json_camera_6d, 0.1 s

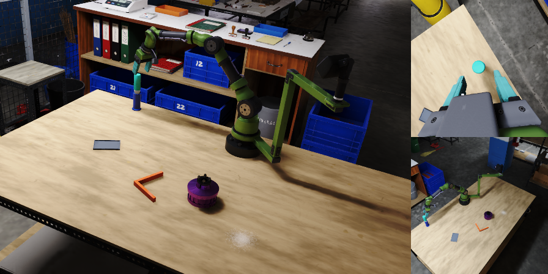R -321 -333 2067, -35 65 68, 72 -28 64, 64. Camera 948, 10 -87 -47
{"arm": {"position": [-0.321, -0.333, 2.067], "rotation": [-0.601, -0.711, 0.364, 0.716, -0.278, 0.640], "gripper": 0.064}}

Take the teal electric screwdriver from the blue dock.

{"arm": {"position": [-0.326, -0.328, 2.077], "rotation": [-0.588, -0.722, 0.364, 0.721, -0.264, 0.640], "gripper": 0.064}}
